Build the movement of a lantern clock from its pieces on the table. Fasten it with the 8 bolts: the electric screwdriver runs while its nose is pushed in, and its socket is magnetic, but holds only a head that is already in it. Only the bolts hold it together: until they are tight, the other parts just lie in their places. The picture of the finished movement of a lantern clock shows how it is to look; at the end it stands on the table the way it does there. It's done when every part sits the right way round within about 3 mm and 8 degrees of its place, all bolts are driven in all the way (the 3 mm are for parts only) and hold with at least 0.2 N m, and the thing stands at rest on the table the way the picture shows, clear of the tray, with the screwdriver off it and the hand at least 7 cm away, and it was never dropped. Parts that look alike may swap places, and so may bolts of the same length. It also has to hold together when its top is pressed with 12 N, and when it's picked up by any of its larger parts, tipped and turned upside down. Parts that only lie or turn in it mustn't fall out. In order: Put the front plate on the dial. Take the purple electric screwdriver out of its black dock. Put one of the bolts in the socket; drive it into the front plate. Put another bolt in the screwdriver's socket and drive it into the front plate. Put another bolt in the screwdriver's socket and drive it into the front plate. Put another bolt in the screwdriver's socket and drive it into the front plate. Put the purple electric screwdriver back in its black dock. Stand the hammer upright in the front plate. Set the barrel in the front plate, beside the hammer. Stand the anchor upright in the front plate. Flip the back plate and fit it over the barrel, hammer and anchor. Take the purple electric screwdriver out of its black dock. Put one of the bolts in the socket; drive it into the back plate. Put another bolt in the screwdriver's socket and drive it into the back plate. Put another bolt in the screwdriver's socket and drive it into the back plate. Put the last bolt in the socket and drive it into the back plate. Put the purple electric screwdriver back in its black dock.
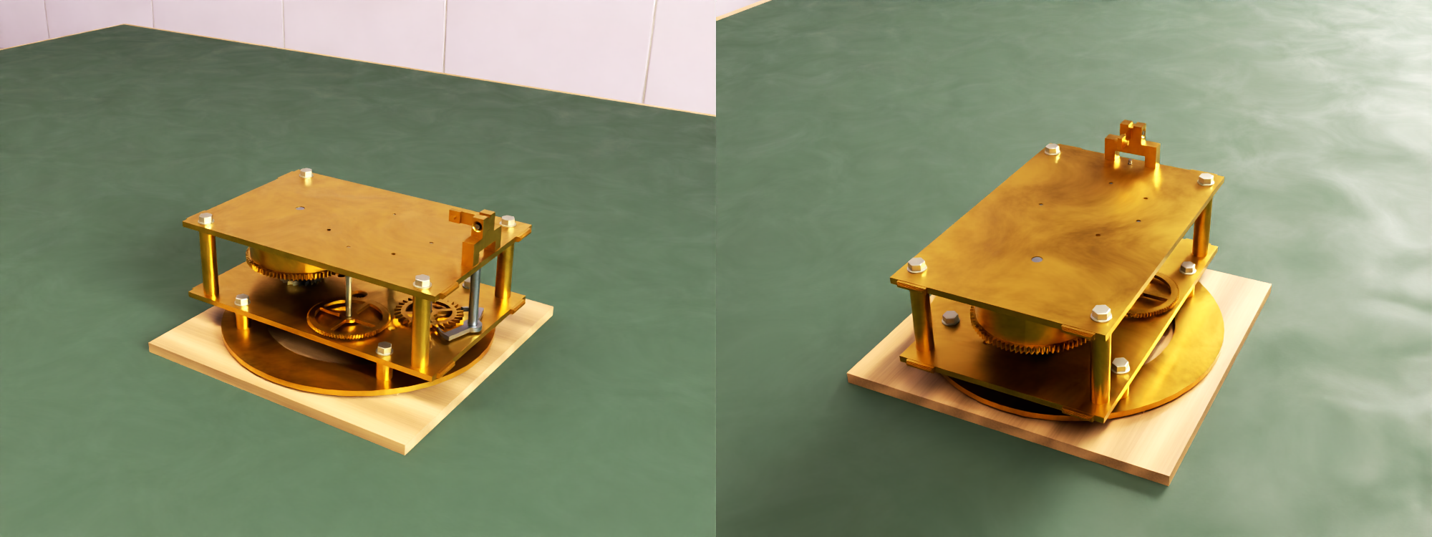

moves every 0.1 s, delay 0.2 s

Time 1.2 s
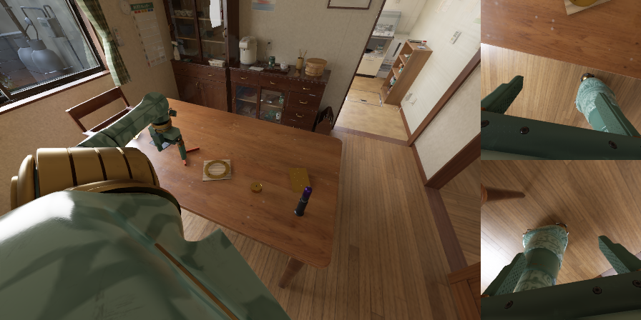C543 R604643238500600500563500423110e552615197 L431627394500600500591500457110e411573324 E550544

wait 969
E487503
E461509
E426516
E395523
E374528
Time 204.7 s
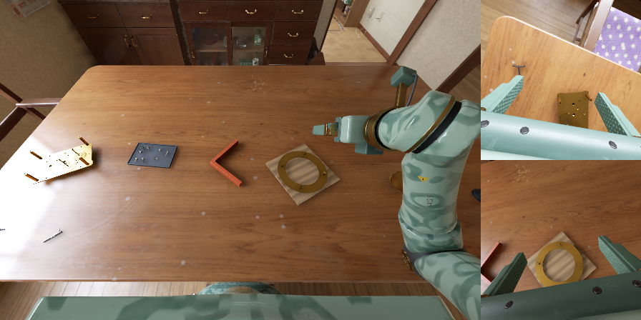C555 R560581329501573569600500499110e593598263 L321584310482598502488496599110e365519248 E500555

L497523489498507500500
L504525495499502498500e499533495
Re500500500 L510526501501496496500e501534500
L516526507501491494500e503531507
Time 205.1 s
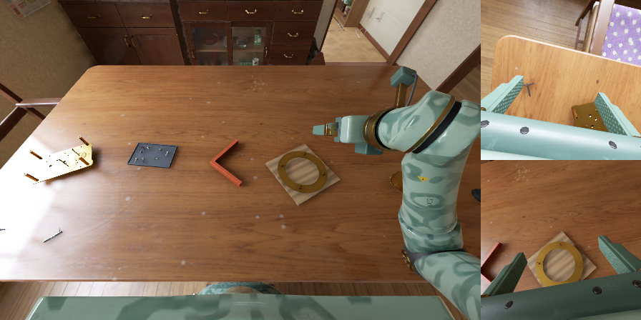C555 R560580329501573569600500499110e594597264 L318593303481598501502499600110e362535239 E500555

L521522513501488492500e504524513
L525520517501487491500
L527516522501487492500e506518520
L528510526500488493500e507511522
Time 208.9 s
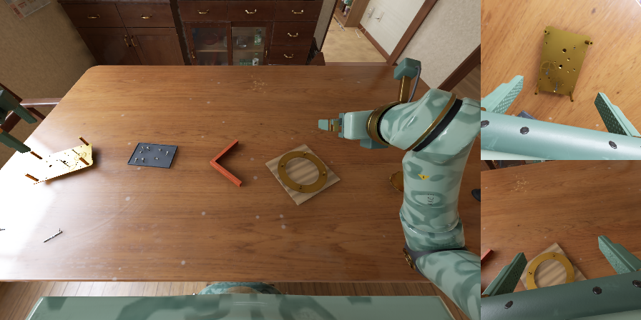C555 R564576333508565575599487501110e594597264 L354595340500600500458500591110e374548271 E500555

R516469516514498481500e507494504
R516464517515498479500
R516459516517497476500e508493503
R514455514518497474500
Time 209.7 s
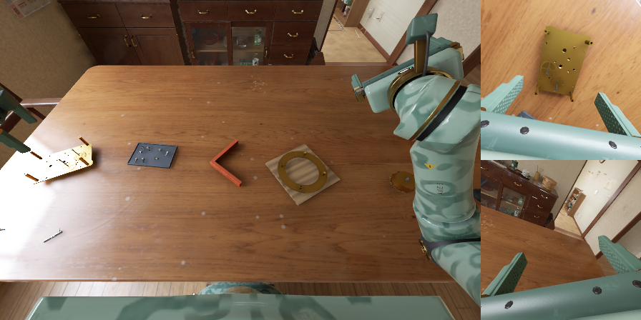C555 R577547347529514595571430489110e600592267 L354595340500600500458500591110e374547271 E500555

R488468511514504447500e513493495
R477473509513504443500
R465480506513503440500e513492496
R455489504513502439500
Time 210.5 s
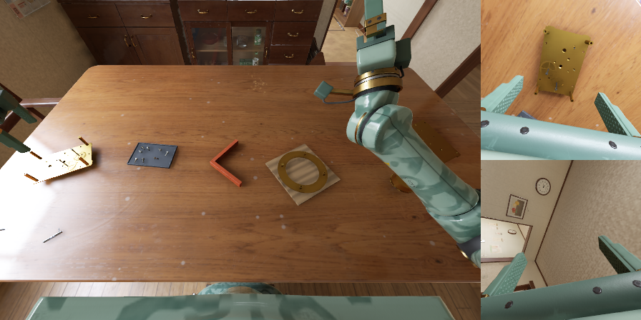C555 R555526354488444582431445452110e611583265 L354595340500600500458500591110e374547271 E500555

R455528489509488454500e517482496
R456530487507485456500e514482500
R458529483505482460500
R462529479504480462500
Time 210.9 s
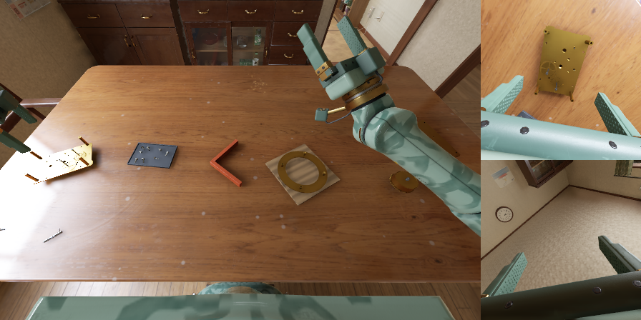C555 R538534350446454571421497438110e617578264 L354595340500600500458500591110e374547271 E500555

R471532477504481463500
R481536475504481463500
R491538474503481464500
R502538475503482465500
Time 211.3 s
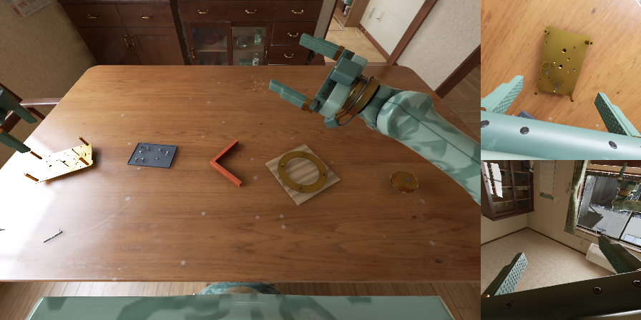C555 R523546342414490550450538422110e621570266 L354595340500600500458500591110e374547271 E500555

R511538476503483465500
R520537477502483466500
R528534479502484468500
R534530482502485469500
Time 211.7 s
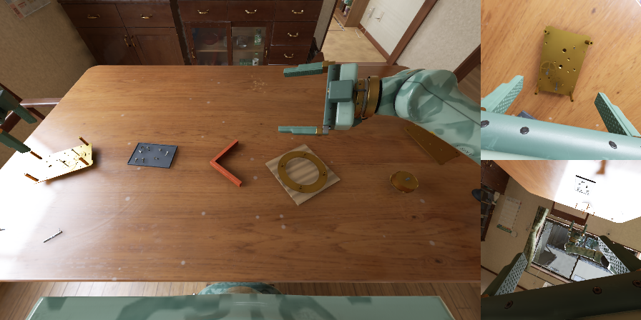C555 R524562332410534528496556417110e624561268 L354595340500600500458500591110e374547271 E500555

R539526483502486470500
R542522485501486471500
R544517487501487473500
R545513489501488474500
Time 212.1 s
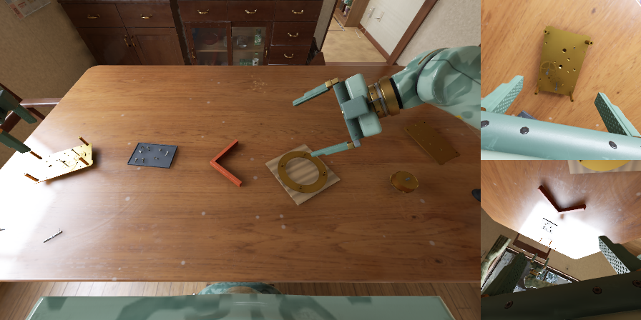C555 R538574324429569512537551423110e627553268 L354595340500600500458500591110e374547271 E500555

R546509491501489476500e503489498
R544505493500490478500
R542502494500491479500
R540500495500492481500
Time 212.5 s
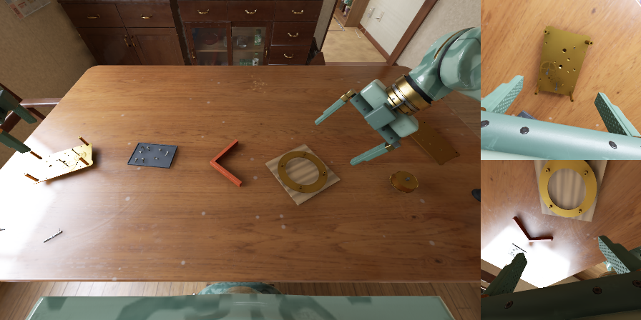C555 R556580320456590504565534432110e629547266 L354595340500600500458500591110e374547271 E500555

R537498496500492483500
R533496496500493485500
R529496497500494487500
R525496498500495489500
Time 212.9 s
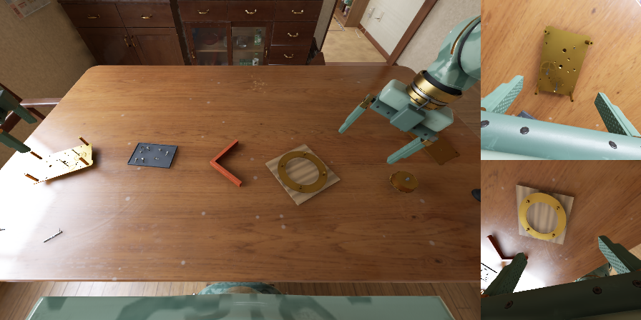C555 R574580318483599500580514442110e631541265 L354595340500600500458500591110e374547271 E500555

R520496499500496491500
R516496499500497493500e500500499
R512496499500498494500
R507498499
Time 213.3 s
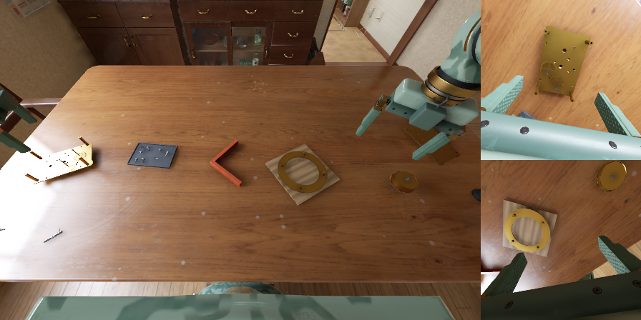C555 R582579318495600500585504447110e631540264 L354595340500600500458500591110e374547271 E500555

R503499499500499498500
hold
hold
hold
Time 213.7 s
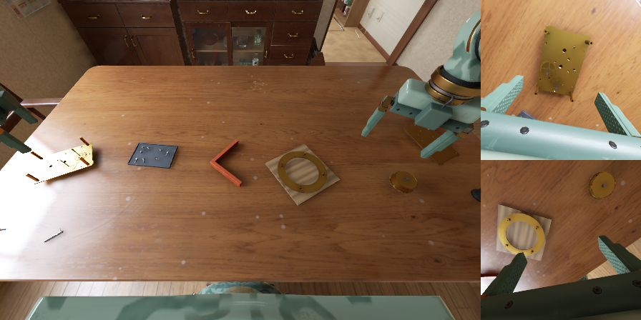C555 R585578317500600500586500449110e631540264 L354595341500600500458500591110e374548271 E500555

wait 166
L500500499
L500504499
L500509500
L499517500
L499523500
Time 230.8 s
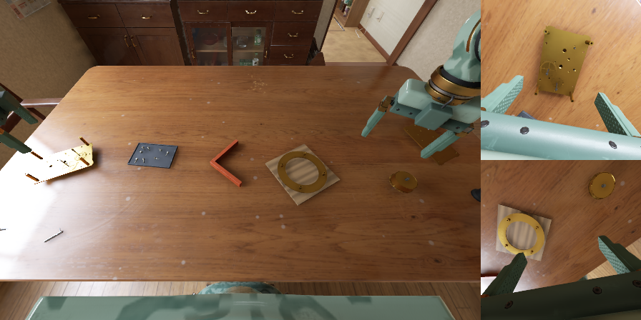C555 R585578318500600500586500449110e631540264 L354597341500600500458500591110e374548271 E500555

L499527500
L500527500
L501526499
L501523499
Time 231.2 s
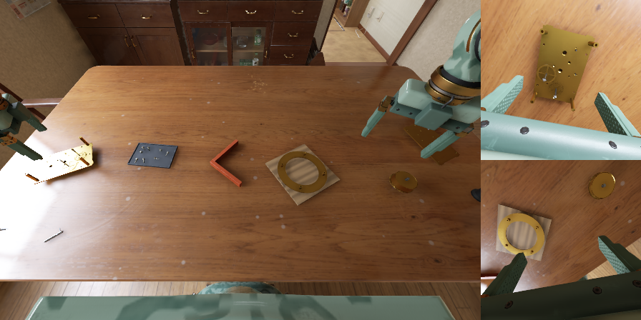C555 R585578317500600500586500449110e631540264 L354605341500600500458500591110e375551272 E500555

L501516499
L500508499
L500502500
L500500500
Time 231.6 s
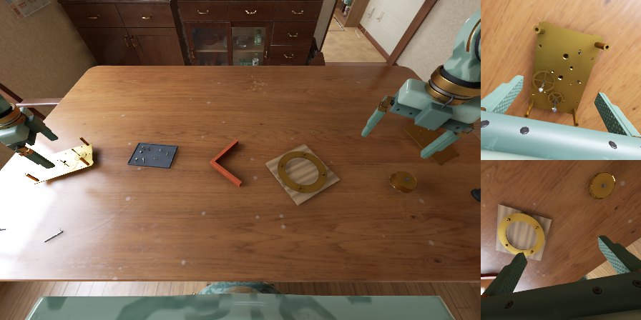C555 R585578317500600500586500449110e631540264 L354615341500600500458500591110e376555272 E500555

hold
hold
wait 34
L500501499
L500503500
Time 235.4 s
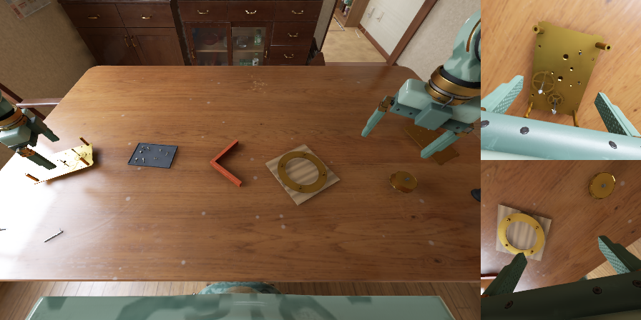C555 R585578317500600500586500449110e631540264 L354616341500600500458500591110e376555272 E500555

L500506500
L501510500
L500515499
L500517499
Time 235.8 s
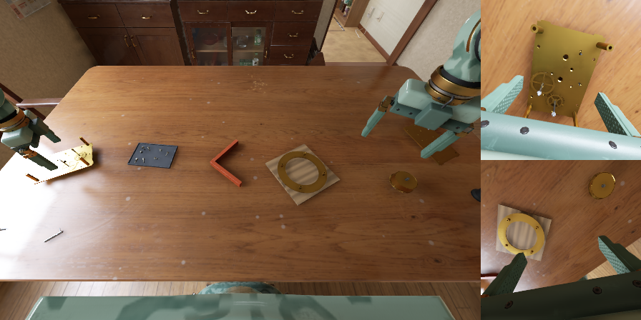C555 R585578317500600500586500449110e631540264 L354618341500600500458500591110e377556272 E500555

L500516500
L500514500
L500512499
L500510499
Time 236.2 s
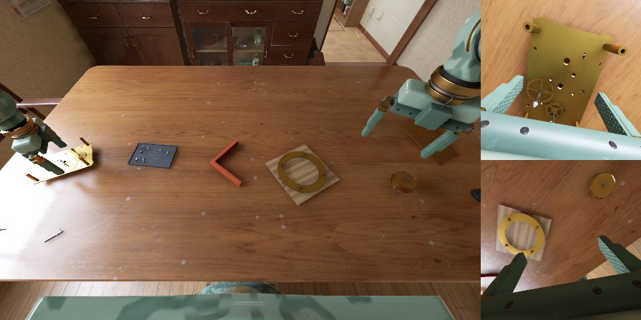C555 R585578317500600500586500449110e631540264 L354625341500600500458500591110e378559273 E500555

L500507499
L500504499
hold
hold
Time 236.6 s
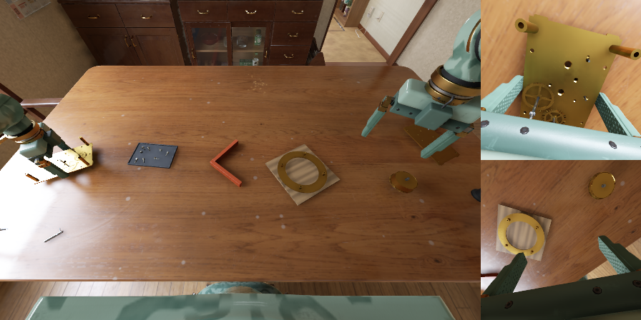C555 R585578317500600500586500449110e631540264 L354629340500600500458500591110e380560274 E500555

L500500500500500500460
L500500500500500500460
L500499500500500500460
L500499500500500500490
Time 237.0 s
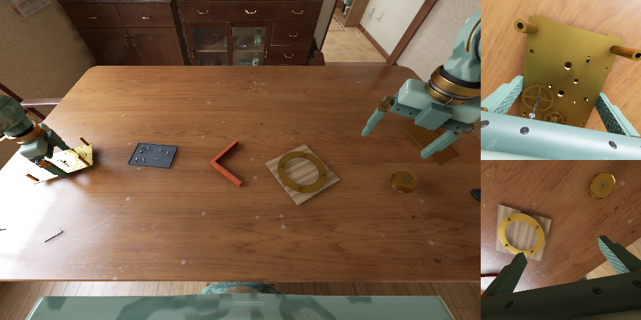C555 R585578318500600500586500449110e631540264 L354629340500600500458500591107e380561274 E500555

L500499500500500500490
L500499500500500500490
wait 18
L500498500
L500495500
L500487500
L500479499
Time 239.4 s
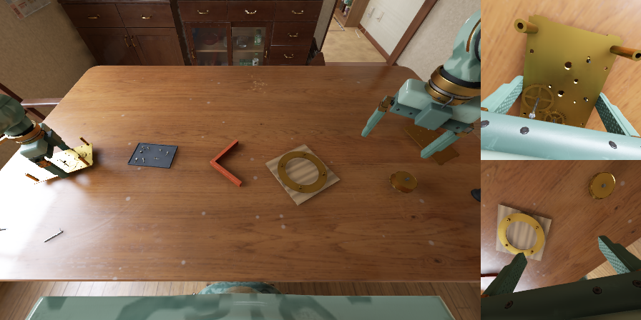C555 R585578317500600499586500449110e631540264 L354629340500600500458500591107e380561275 E500555

L500472499
L500472500
L500477500
L501484499
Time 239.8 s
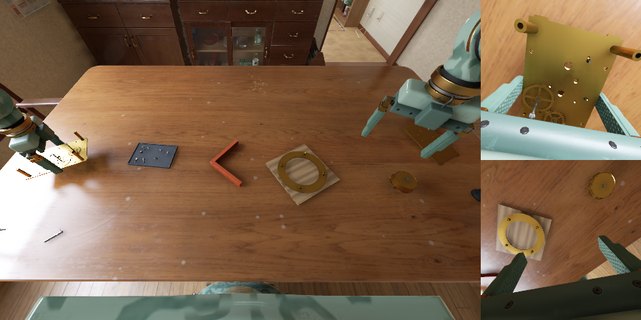C555 R585578317500600500586500449110e631540264 L354621340500600500458500591107e378558273 E500555

hold
L500496499
hold
hold
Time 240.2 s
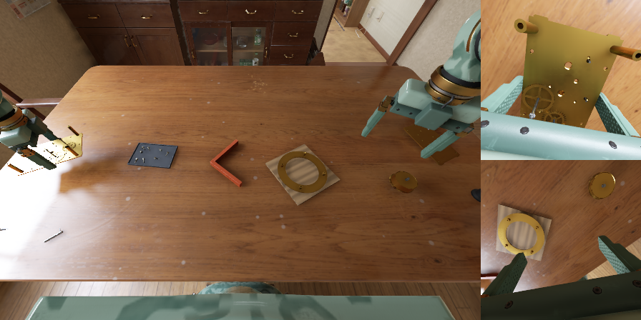C555 R585578317500600499586500449110e631540264 L354616340500600500458500591107e376556272 E500555

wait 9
B500497500
B501487500
B501473501
R504501500 B502460501
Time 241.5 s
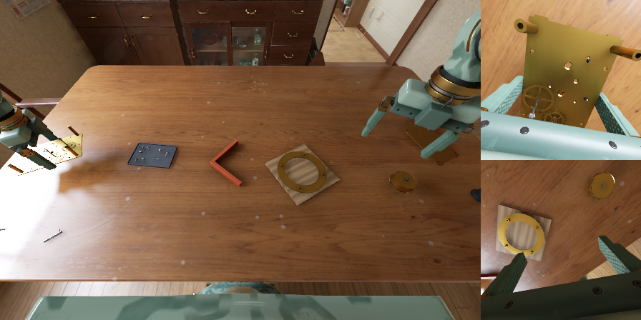C555 R585578317501600500586499449110e633540264 L354617340500600500458500591107e378556272 E500555

B502451501
B502447501
B502449501
B502457500
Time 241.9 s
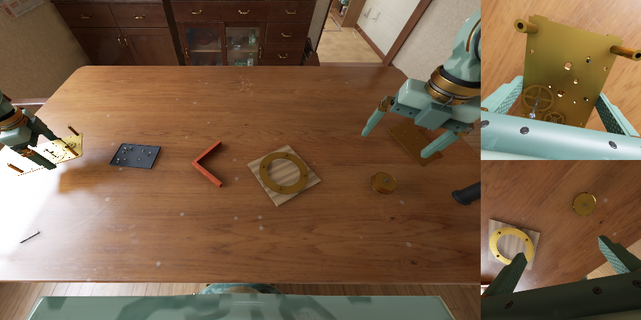C555 R585578318500600499586500449110e628540264 L354616340500600500458500591107e373556272 E500555

B501469500
B501483500
hold
hold
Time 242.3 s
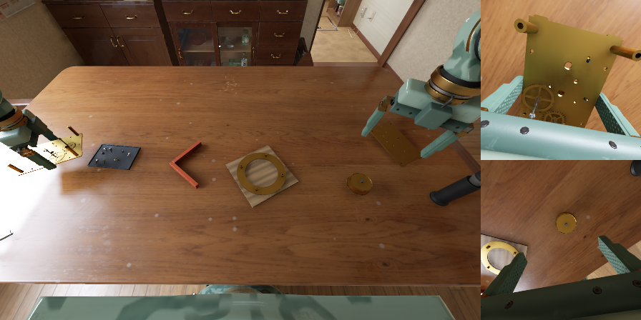C555 R585579318500600499586500449110e630540264 L354616340500600500458500591107e375556272 E500555

hold
hold
hold
hold
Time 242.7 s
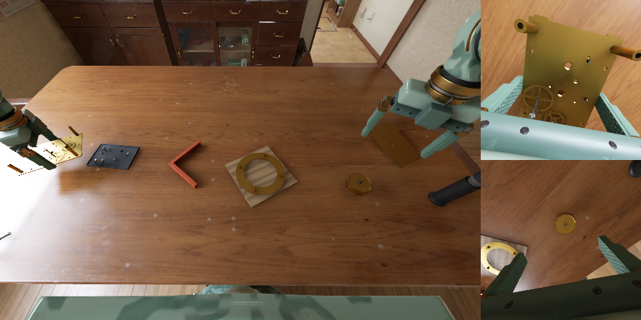C555 R585578318500600499586500449110e631540264 L354616340500600500458500591107e376556272 E500555

hold
hold
hold
hold
hold
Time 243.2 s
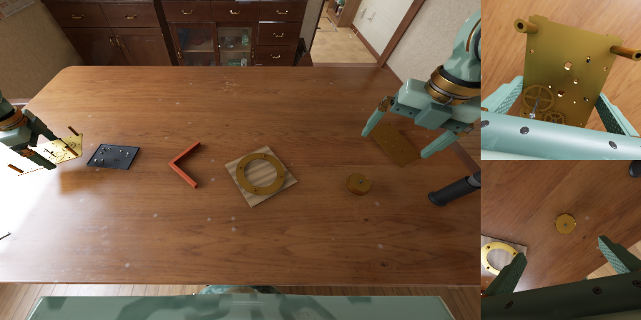C555 R585578318500600499586500449110e631540264 L354616340500600500458500591107e376556272 E500555

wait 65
R502500499 L503497499500502500500
R506500499500498500500 L509497500500505500500
R511500499500496500500 L518497501500511500500
R517499499500494500500 L530497501500519500500
R523499499500492500500 L540497502500527500500
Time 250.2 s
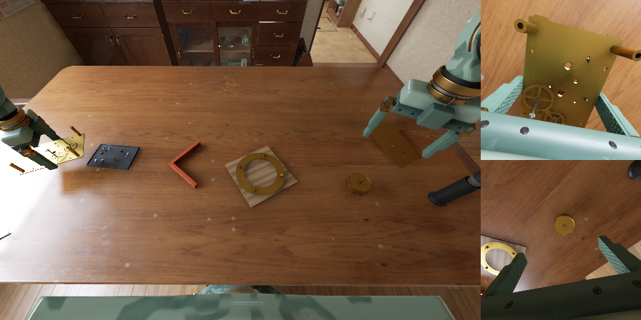C555 R587578318500600499587500450110e632540263 L356616340500600500463500593107e376556271 E500555

R529500499500489500500 L548498502500531499500
R531500499501488500500 L552498503500534499500
R528500499500490500500 L554499503500535499500
R522499499500493500500 L555499504500535499500
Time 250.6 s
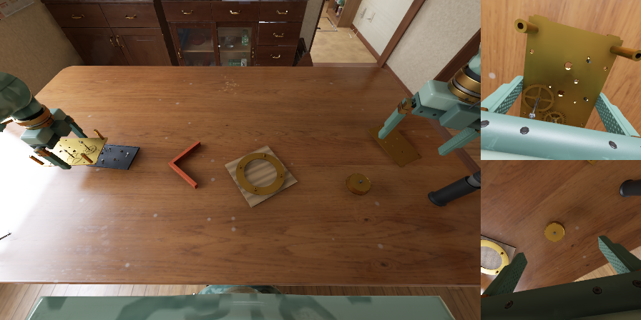C555 R597578317500600500593500463110e634540258 L374616341500600500502500600107e375558269 E500555

R514500499500495500500 L554498504500534499500
R508499499 L553497504500534500500
L553497504501534500500
L554498504501535499500
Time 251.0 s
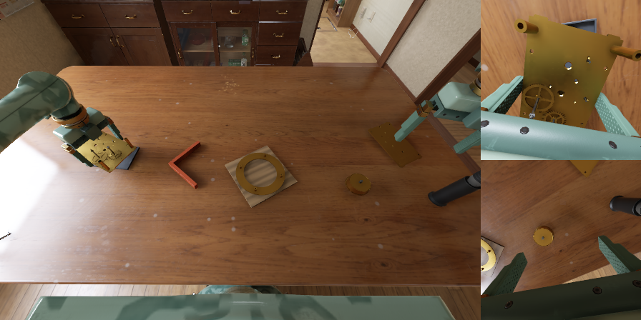C555 R605578317500600500596500472110e635539254 L396616343500600500551500586107e378561272 E500555

R500500500 L555500504500534499500
L554500504500534500500
L551499503500532500500
L549498503500531499500
